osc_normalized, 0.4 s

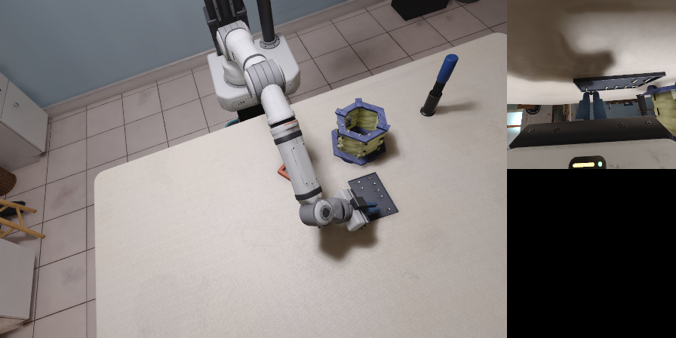R 747 247 33, -6 82 -57, -100 -7 0, 6. Base. Camera 1062 -42 937, -53 -2 -85, 23 96 -17

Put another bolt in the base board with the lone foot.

[-0.306, 0.155, 0.354, -0.455, 0.012, 0.025, 0.99, 0.000, 0.000, 0.000]
